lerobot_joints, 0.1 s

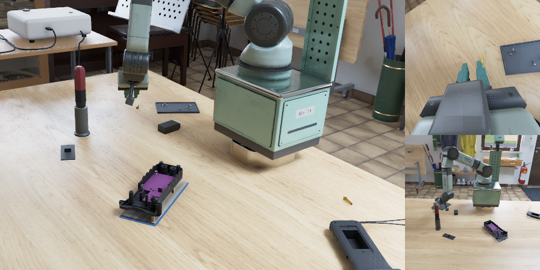R joints 59 58 7 120 66 -51 -6, 162 -475 830, -32 -64 -69, -89 45 -1, 20. Camera 1019 914 1405, -59 -70 -40, -78 63 6
{"j1.pos": 58.6, "j2.pos": 57.6, "j3.pos": 7.3, "j4.pos": 119.9, "j5.pos": 66.5, "j6.pos": -50.6, "j7.pos": -6.4, "grip.pos": 21}

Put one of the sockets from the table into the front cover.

{"j1.pos": 59.2, "j2.pos": 62.4, "j3.pos": 6.5, "j4.pos": 114.4, "j5.pos": 74.4, "j6.pos": -53.7, "j7.pos": -6.1, "grip.pos": 21}
